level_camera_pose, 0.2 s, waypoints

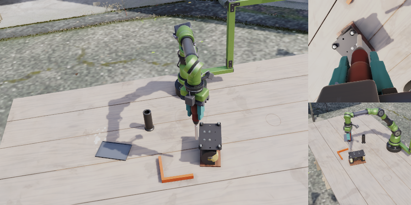R 60 934 1033, 0 100 0, -83 0 56, 35. Camera 1210, -7 64 77, 99 11 0
R515733508500600500417500556035

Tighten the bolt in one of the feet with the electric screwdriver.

R515735506501600500418501557000
